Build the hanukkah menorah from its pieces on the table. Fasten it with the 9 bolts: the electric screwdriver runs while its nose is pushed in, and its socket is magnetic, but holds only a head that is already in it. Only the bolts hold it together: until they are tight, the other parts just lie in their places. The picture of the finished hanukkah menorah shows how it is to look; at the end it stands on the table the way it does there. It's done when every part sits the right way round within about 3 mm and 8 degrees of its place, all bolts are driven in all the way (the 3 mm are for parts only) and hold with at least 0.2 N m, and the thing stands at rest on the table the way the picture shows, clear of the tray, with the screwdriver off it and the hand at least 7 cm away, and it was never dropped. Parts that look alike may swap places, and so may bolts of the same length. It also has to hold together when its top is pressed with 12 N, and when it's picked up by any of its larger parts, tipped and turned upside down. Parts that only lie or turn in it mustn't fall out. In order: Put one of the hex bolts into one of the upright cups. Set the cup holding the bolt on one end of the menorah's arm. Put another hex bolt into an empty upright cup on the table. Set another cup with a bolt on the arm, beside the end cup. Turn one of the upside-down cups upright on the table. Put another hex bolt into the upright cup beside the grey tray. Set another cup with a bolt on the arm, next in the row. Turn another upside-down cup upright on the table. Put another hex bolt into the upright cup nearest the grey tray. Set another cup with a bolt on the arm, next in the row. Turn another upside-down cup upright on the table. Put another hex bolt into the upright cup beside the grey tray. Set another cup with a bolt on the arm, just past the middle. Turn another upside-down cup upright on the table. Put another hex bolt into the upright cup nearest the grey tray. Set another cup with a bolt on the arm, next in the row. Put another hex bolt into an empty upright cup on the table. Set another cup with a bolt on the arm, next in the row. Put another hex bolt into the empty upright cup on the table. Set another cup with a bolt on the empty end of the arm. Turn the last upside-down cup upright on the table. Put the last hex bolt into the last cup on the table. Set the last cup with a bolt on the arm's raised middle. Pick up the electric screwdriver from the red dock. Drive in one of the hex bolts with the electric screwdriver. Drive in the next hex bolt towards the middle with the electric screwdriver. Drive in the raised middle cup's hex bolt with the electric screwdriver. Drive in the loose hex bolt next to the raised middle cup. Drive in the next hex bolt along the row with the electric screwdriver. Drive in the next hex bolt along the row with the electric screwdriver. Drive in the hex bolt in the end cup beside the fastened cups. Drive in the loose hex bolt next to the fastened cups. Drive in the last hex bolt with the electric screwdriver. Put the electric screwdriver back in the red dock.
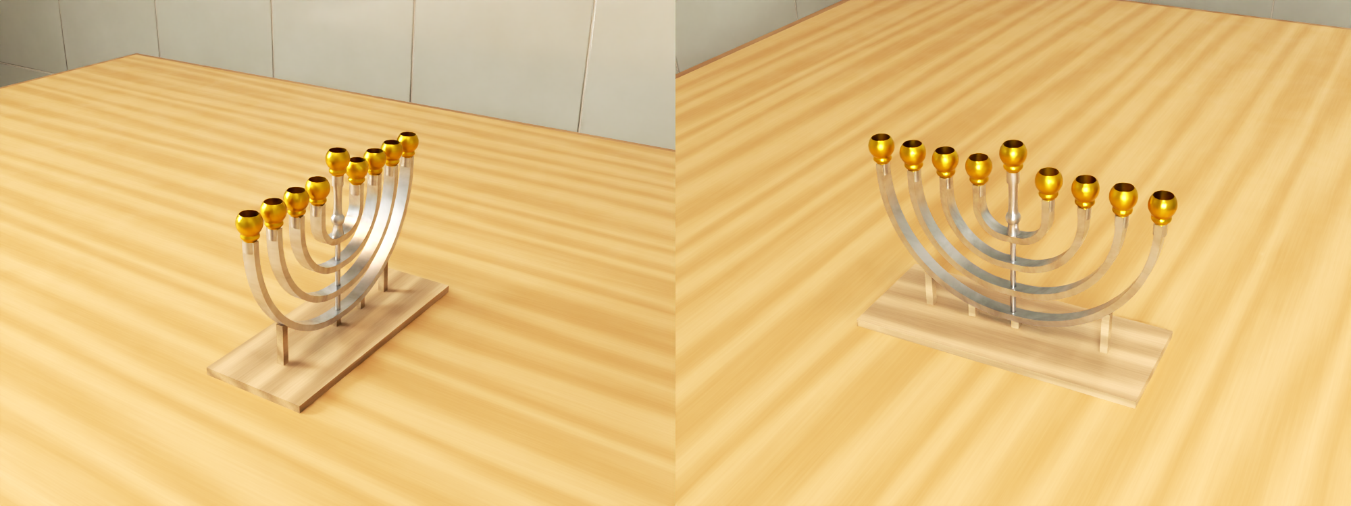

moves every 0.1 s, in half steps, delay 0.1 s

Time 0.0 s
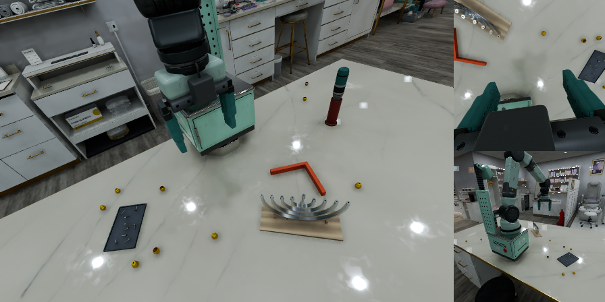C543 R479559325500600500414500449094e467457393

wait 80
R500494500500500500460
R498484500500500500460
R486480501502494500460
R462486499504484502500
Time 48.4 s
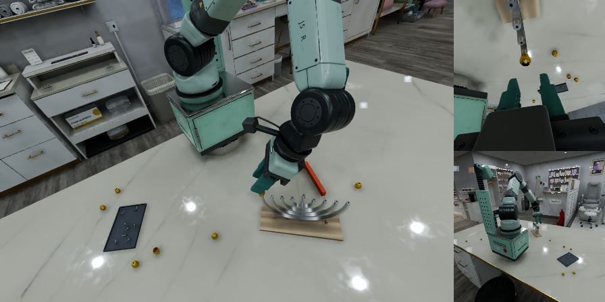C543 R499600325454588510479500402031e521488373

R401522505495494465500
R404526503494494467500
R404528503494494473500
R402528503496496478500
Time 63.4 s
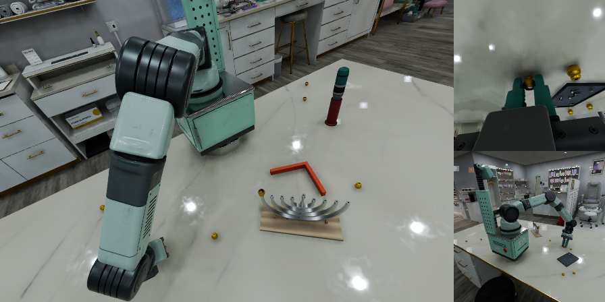C543 R426639306481585548407500463017e467529325

R500494500
R500488500
R500484500
R500486500
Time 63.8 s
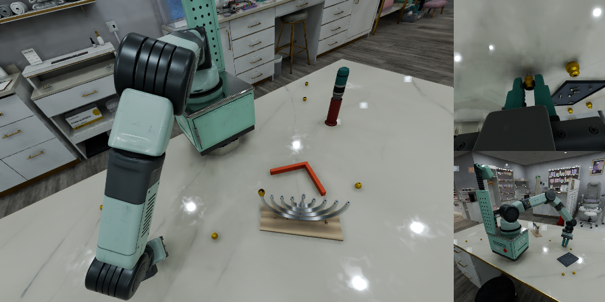C543 R426637306481585548407500463017e467528325

R500492500
hold
hold
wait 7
R500496500
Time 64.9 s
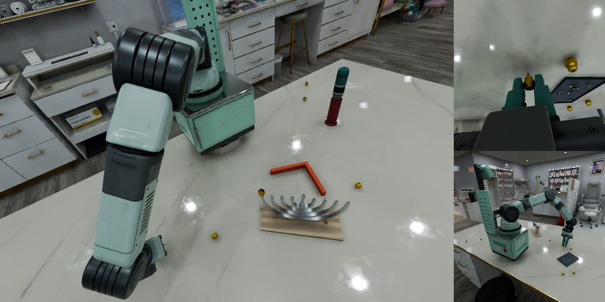C543 R426636306481585548407500463017e467526325

R504484500498500500500
R512470503494496500500
R532450506486490495500
R551434512479482488500
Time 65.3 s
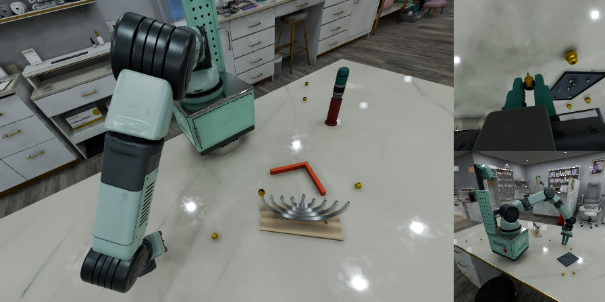C543 R428632307480587545408500461017e469522326

R571426515473476486500
R583430518471474484500
R589434519475472484500
R587438521481472487500
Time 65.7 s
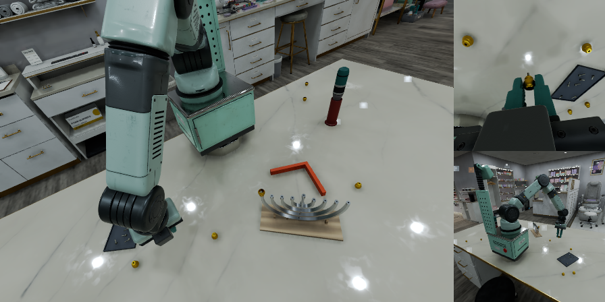C543 R444617310484596524416500445017e474498337

R587446521489470491500
R591452519494470494500
R597456517498470496500
R603462518500468500500
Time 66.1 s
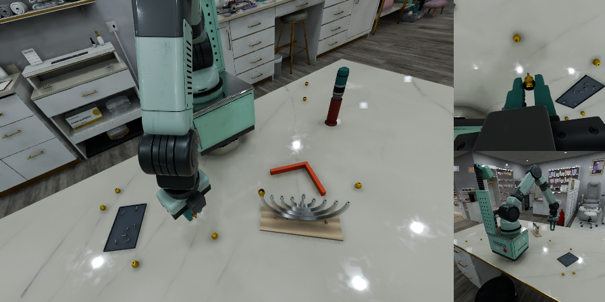C543 R463606314486598513430500428017e480482351

R607468520502466500500
R609476520504466502500
R607484518505468508500e570504533
R609492516509468517500
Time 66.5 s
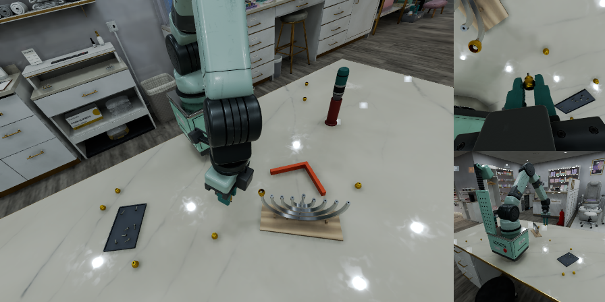C543 R485599318482598511450500413017e490477361

R607500518512468527500
R595508517514470533500
R579512514512474533500
R559516510508480527500
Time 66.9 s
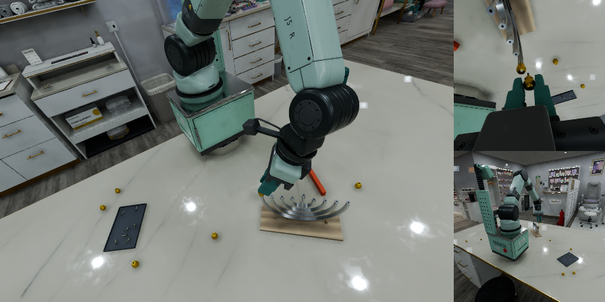C543 R507600322460591512471500404017e510484366

R538518507505488516500
R520516505501494508500
R506510500500498504500
hold
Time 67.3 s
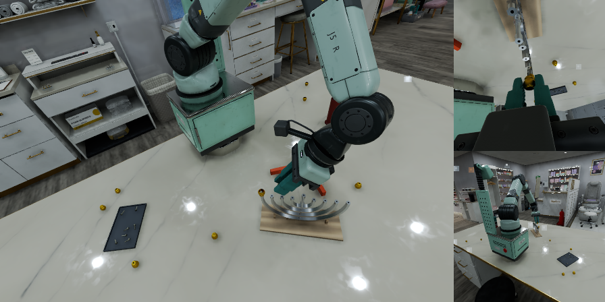C543 R514603323449585511479500402017e520492367

hold
hold
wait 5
R494500502
R486504505
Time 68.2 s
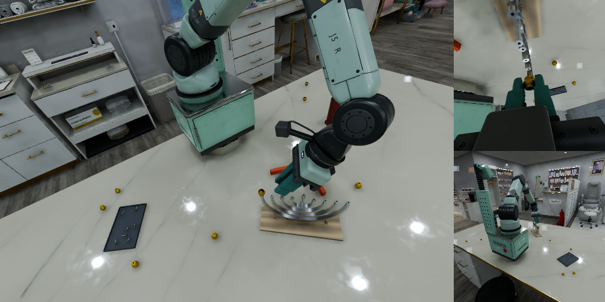C543 R514603323449585511479500402017e521493367

R479508506
R475510506
R480514504
R488520503
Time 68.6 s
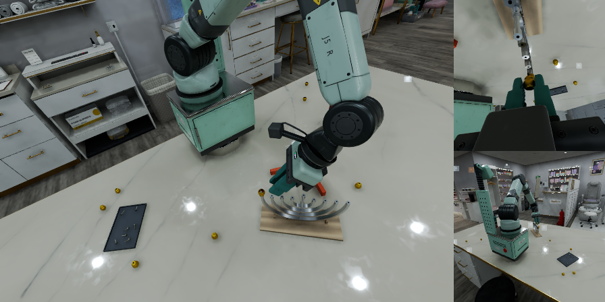C543 R510604324449585511479500402017e520492366

R496520502
R498516500
R500512498
R502508498
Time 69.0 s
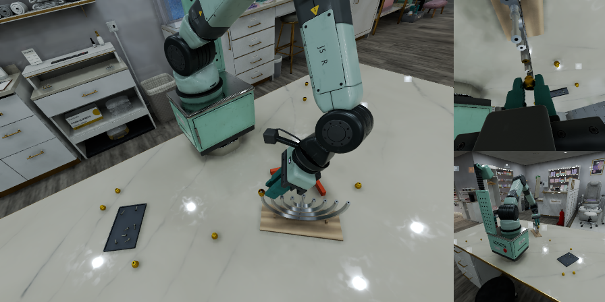C543 R508608324449585511479500402017e520494365

hold
R498500498
R496500500
R496500502
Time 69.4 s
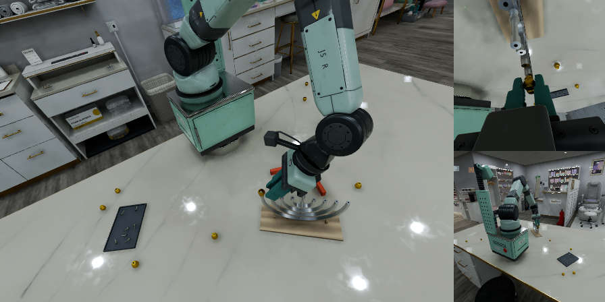C543 R508609324449585511479500402017e521495365

R500500504
R504500504
R504502502
R504502498
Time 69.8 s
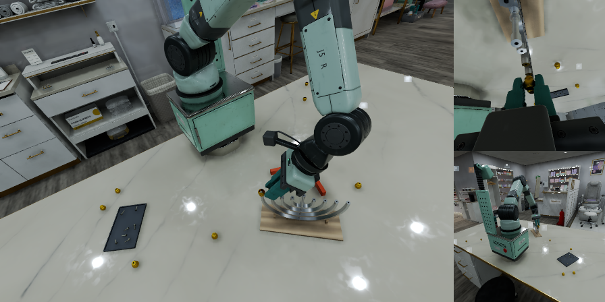C543 R508609325449585511479500402017e521495365

R500500496
R498500496
hold
R498502500
